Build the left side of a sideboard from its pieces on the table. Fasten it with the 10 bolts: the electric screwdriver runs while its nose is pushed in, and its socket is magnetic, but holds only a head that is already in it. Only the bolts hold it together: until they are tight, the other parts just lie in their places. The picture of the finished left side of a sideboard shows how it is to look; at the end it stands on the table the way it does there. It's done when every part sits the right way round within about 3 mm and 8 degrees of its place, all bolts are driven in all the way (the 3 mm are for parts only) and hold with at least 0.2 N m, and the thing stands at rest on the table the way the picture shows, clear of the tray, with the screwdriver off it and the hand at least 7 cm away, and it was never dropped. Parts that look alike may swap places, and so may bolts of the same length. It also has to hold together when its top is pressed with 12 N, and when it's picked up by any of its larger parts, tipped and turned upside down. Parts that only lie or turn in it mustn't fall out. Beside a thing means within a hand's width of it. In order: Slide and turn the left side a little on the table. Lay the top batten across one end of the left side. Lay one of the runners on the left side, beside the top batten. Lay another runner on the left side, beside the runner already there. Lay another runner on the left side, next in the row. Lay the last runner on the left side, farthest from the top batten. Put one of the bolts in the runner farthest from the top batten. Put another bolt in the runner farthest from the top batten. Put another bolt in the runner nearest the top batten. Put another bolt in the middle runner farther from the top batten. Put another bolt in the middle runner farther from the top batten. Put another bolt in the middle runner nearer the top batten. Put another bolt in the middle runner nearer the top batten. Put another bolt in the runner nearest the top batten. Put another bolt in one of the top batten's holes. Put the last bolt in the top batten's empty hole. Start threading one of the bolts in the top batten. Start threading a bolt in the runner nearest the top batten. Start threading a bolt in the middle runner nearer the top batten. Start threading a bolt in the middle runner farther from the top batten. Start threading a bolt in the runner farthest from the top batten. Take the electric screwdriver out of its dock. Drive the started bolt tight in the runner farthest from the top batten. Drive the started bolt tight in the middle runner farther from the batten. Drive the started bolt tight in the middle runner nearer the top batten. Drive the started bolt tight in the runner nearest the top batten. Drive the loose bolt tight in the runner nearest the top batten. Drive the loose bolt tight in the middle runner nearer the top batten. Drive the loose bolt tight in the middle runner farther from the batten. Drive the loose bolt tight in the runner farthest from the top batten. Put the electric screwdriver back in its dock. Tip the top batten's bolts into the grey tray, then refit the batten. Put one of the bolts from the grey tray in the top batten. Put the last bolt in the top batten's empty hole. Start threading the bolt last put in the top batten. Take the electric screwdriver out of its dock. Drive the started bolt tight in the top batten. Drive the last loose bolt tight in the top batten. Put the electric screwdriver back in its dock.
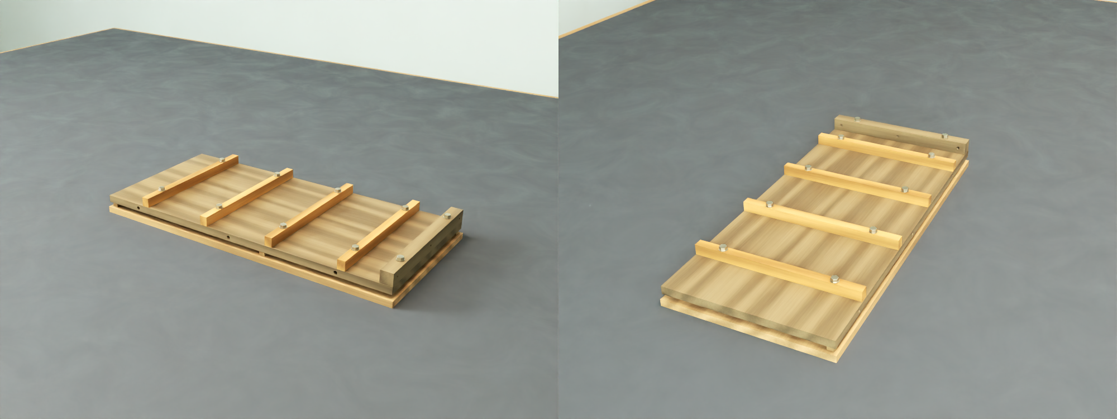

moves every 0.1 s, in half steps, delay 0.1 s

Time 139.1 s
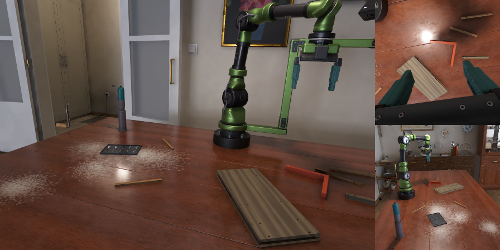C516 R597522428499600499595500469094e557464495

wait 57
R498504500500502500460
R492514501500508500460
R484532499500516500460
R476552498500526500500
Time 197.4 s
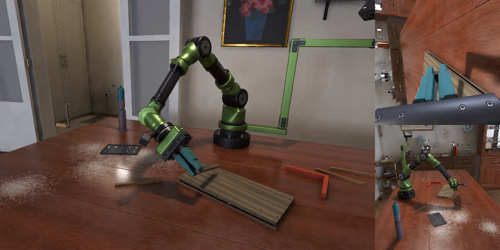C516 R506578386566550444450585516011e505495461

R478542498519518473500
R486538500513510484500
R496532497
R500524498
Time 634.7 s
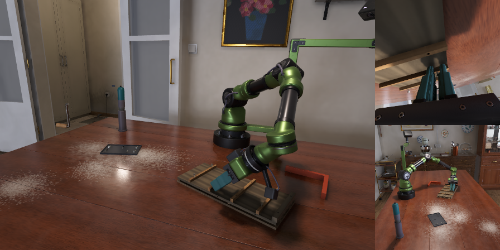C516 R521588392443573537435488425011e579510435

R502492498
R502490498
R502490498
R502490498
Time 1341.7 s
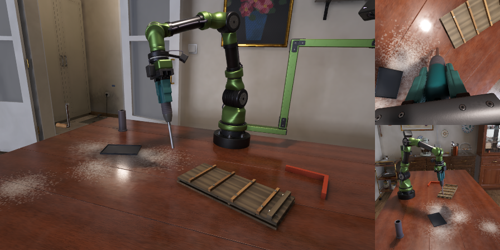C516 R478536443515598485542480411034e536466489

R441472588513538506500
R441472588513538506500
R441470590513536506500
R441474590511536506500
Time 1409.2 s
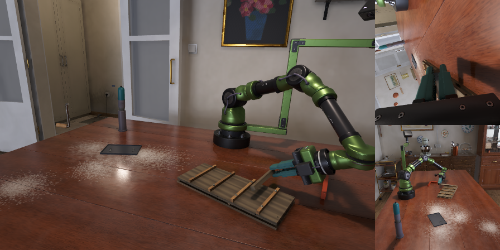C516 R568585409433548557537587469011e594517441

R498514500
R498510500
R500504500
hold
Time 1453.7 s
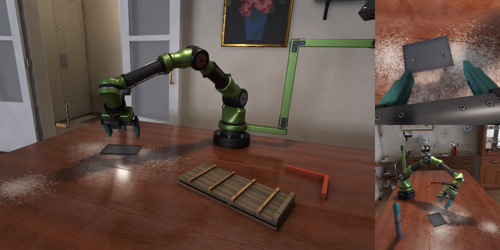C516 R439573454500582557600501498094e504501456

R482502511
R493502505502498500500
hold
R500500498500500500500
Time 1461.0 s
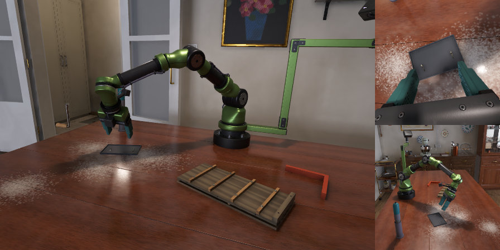C516 R436574458500586551597511480068e503500459

R513508506476552524500
R515510507476554520500
R515510507475556518500
R513508506475556516500
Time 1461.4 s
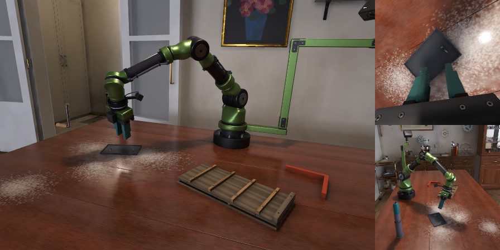C516 R439576460500594534579521442028e506491464

R511506506475556514500
R510506504476556510500
R510506502474556508500
R510508504475556506500
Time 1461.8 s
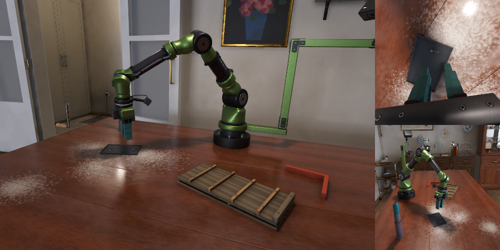C516 R442578461500599513539512409028e509485470

R509506506475558502500e508488513
R508506503476558500500
R508506501476556498500
R508508501475556494500
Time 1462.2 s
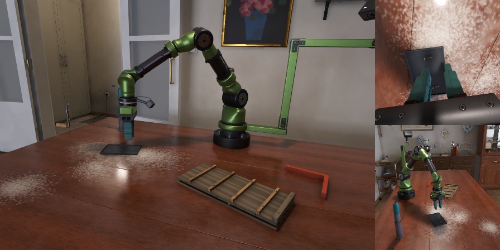C516 R444580462499600494496494400028e511482473

R506508501475556492500
R504506501475556490500
R503506505474556486500
R503506505474554484500
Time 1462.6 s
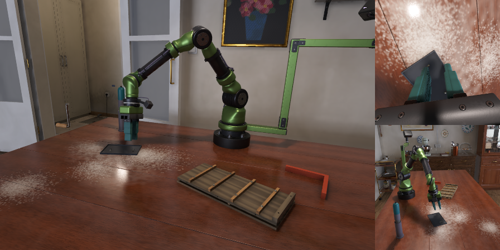C516 R445581462499597475453477415028e509482478

R503506505475552482500
R501504504475552478500
R501504506476552476500
R501504508476550474500
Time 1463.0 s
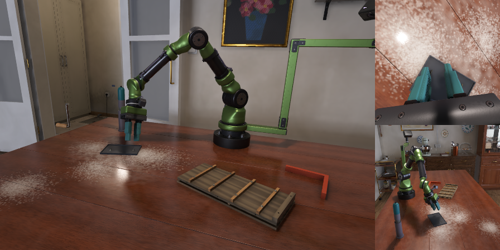C516 R445582463500590457420474446028e506483481

R501506508474550472500
R501508508474546472500
R501508508476542472500
R501510506482534473500
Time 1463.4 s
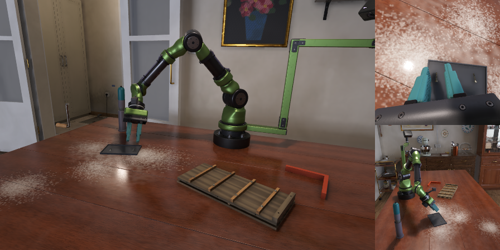C516 R445584465499580440402487483028e501486485

R499512504487524480500
R499514504490514488500
R500514502495506495500
R500510500
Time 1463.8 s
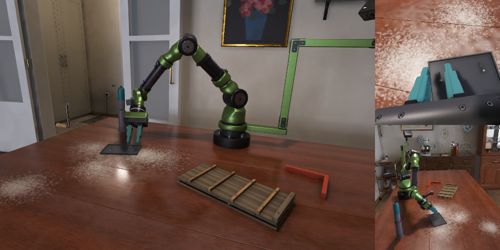C516 R446586466499575433400499500028e498488487

hold
hold
hold
hold
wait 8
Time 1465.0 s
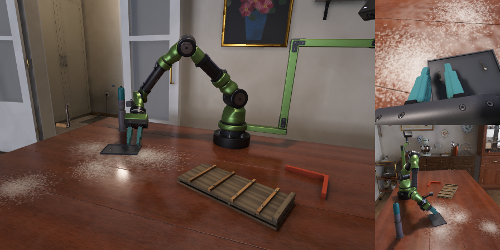C516 R446588466499574433400499500028e497489487

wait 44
R500502500500500500485
R500504500
R500508502500502500500
R498510502
R498512502500502500500
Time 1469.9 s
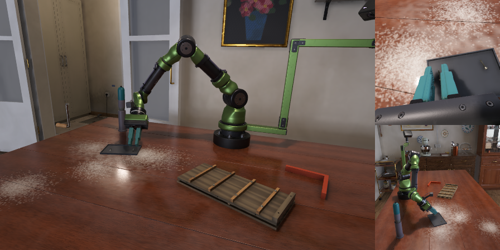C516 R445589466499574433400500501013e497490487

R498512502
R500512502
R500512500
R500510500
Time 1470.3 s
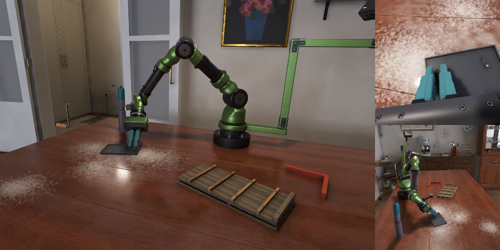C516 R445591466498574433400500502013e495491487

R500508500
R500506500500500500487
R500508500
hold
R500508500502500500500
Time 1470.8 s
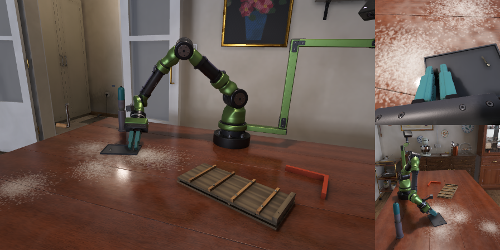C516 R445592466499574433400500502007e495492487

hold
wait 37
R500506500
R502502500
R502494498502498500500
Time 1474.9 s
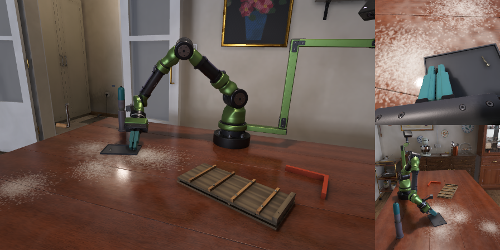C516 R445592467498574433400500502006e495492487

R509484491501492504500
R517474482502484511500
R531472471503474519500
R545476459502462523500
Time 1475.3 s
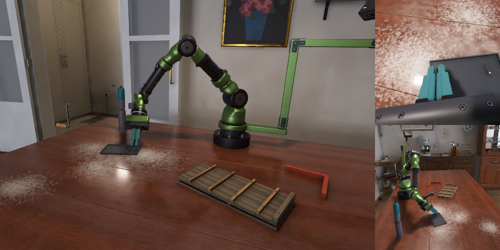C516 R449588463500575434401491490006e500487486

R553482450501452529500
R558486443503448533500
R562486441503446533500
R562486441501444533500
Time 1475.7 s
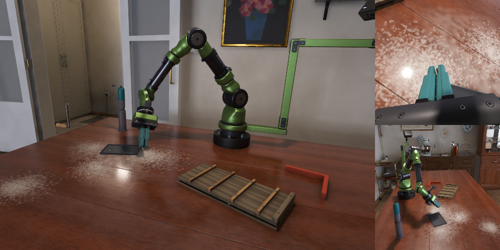C516 R462584451507578437417470454006e508480483

R560486441499444532500
R560486441497444532500
R562486443495444530500
R564486442495444530500
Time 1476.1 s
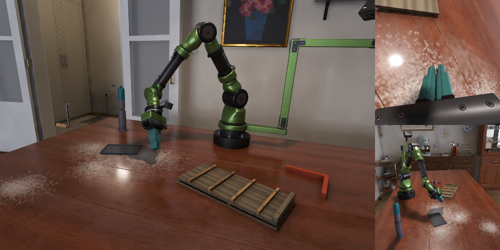C516 R475581438514579440454452426006e516476482

R566486440495444530500
R566484442493444529500
R564486442491444529500
R564490440489444529500
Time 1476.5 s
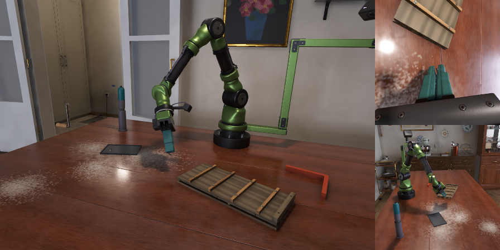C516 R490578425521580444501442418006e523473481

R564490440488444526500
R564492440488444526500
R562496441488444526500
R560500441486444526500
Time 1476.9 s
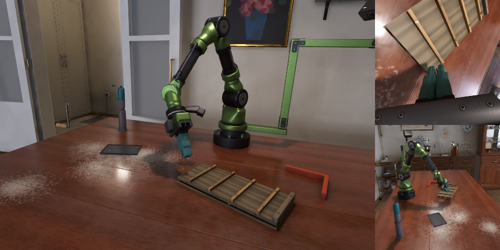C516 R504576411528580447546440435006e526472478

R562500441484444526500
R564500443482444525500
R564500445482444525500
R564500443482444523500
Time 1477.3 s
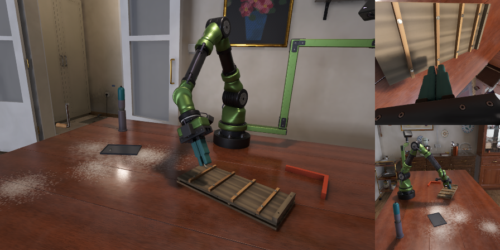C516 R518576398535579450579446470006e526474473

R562502443480444523500
R564504443478444523500
R564504442476446520500
R564506442474446520500
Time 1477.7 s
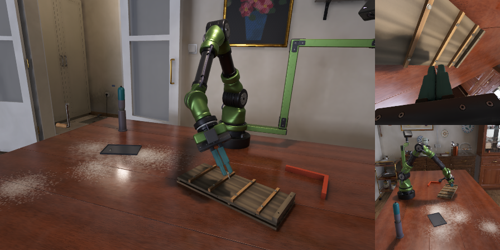C516 R532577386542578454590460516006e525478466

R564506442474446520500
R562506441474446520500
R562506441472448520500
R557506446473452516500
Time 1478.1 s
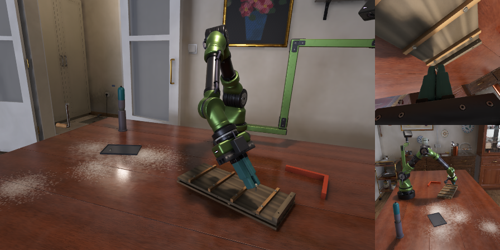C516 R545578374548577458582478554006e524483459

R547510457478462513500
R535516469484472510500
R519520483491484507500
R507520493496494501500
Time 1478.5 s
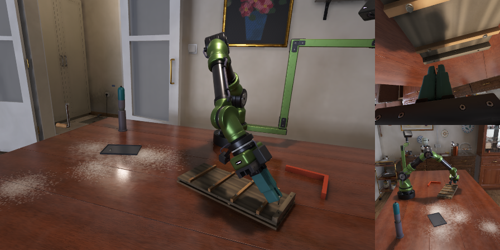C516 R555582365552575460565495576006e523491450

R500516498
R498510500500500500500
hold
hold
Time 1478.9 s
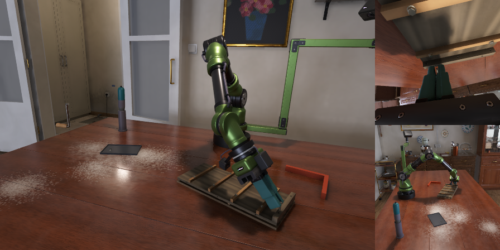C516 R555584365553575460564496577006e522493449

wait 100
R500502500
R498502498
R498504498
R498508500
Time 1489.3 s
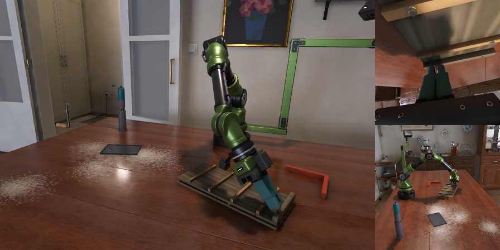C516 R554584365553575460564496577006e522493449

R500508500
R500508500
R500506500
hold
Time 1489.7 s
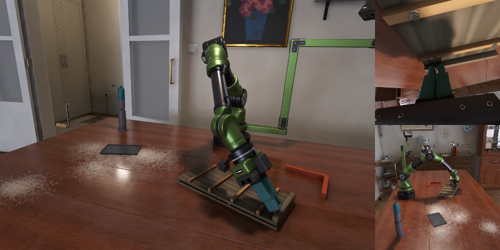C516 R554586365553575460564496577006e521494448

hold
R500502500
R500504500
R500504500500500500515
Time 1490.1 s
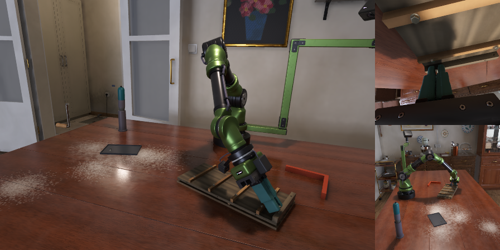C516 R554587365553575460564496577006e521495448

R500502500500500500505
hold
hold
hold
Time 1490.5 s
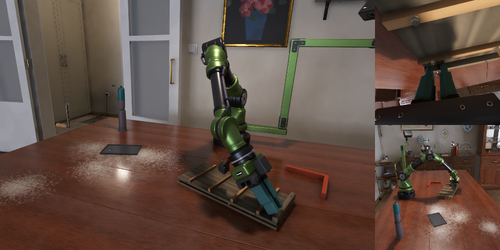C516 R554587365553575460564496577011e521495448

hold
hold
R500498502
R498494502
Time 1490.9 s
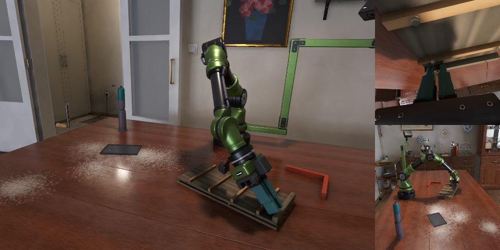C516 R554587365553575460564496577011e521495448

R498490502
R498488502
R498490502
R496492501
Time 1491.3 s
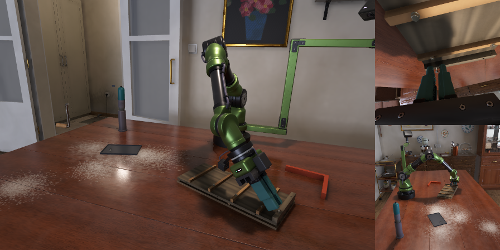C516 R554585365553575460564496577011e521493449

hold
hold
hold
hold
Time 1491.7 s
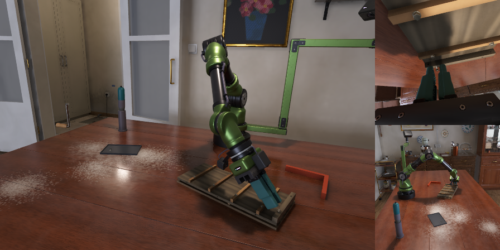C516 R553584365553575460564496577011e521493450

Re455520513
hold
hold
hold
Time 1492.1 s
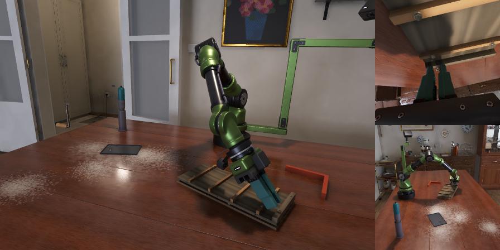C516 R553584365553575460564496576011e516495451

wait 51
R500498500
R497494504
R492490509502504498517
R481486519507512495500
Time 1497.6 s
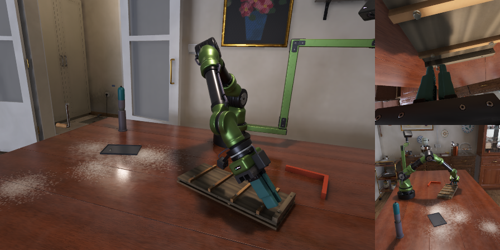C516 R553583366553575460565496576011e516494452

R465482531511522492500
R448482544518534487500
R436482555525544484500
R432482560527548482500
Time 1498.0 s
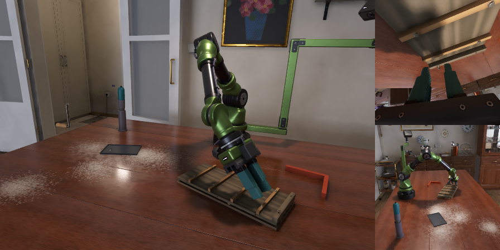C516 R544579374550575457578482560028e515487461

R431480562526550480500
R429482561526552478500
R430482560526552478500
R430482560524552478500
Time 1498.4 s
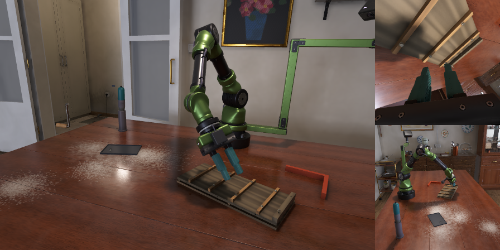C516 R530576386545577454589463526028e516481470

R432482560522552477500
R430484558522552477500
R428484555522552475500
R428482557520552475500
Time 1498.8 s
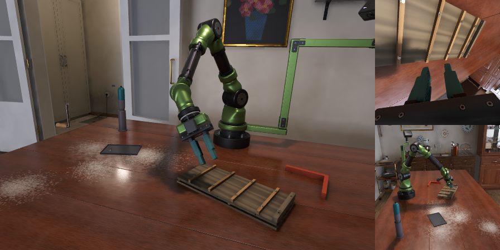C516 R512571401538578450580445477028e519474480

R432482558520552475500
R430484556518552475500
R429488553516552474500
R427496553516552474500
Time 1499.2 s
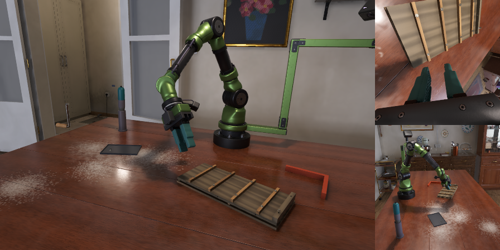C516 R497568413533578447552438441028e521472485

R426504555517552472500
R428512555515552472500
R428518555513552472500
R427520551513552472500
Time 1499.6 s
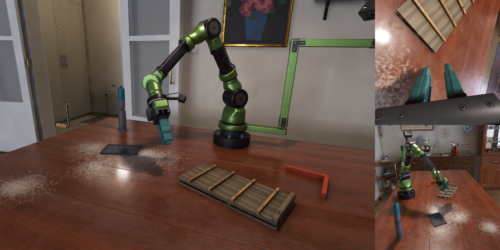C516 R481569425528578444509440421028e516474487

R425518549513552472500
R423518548511554471500
R421520550509554469500
R421522552509552469500e459532491
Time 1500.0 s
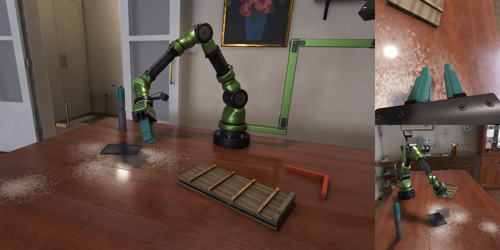C516 R464573437522578441463450421028e507480487

R420524554509552469500
R419522552507552469500
R416522553505552468500e453548490
R416522555505552468500
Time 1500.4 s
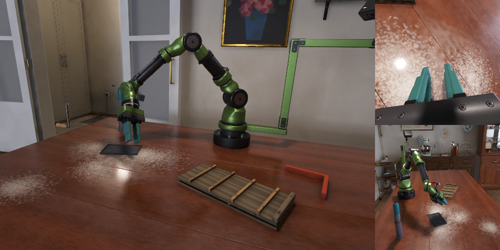C516 R446578449517577438425469442028e497489486

R419524552503550468500e452558496
R424524555503548470500e454564497
R436524546502540474500e461562494
R450522534501530482500
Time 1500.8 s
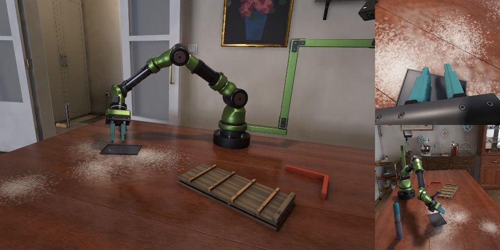C516 R428583461512575435404492473028e487503485

R466520521500520488500e480538501
R484516510501510494500
R496512501
hold
